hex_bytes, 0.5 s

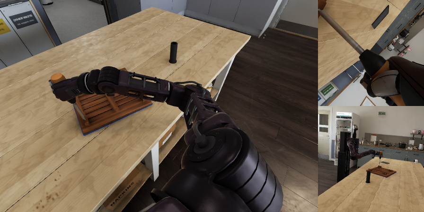R -332 344 379, -76 11 64, -61 20 -77, 0, tips 31 51 88, 16 29 67, 5 25 65, -7 21 62, -18 23 63. Base. Head -51 50. Camera 1299, 0 77 64, 100 0 0

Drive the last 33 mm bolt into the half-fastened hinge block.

82E8067FE800800800FFF80080080080080080080080080080980B818800800800800800800800800
